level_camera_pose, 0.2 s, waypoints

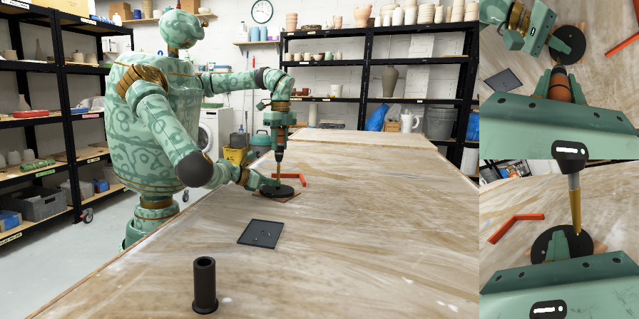R 136 340 1085, 92 28 28, 29 0 -96, 0. L 136 198 1054, 0 100 0, 82 0 57, 32. Base. Camera 385, 0 23 97, 100 0 0
R534585521592528528529500404000 L534550513500600500582500557032 B500500500

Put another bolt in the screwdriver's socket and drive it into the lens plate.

R534586521591529528529500404000 L534550514500600500582500557022
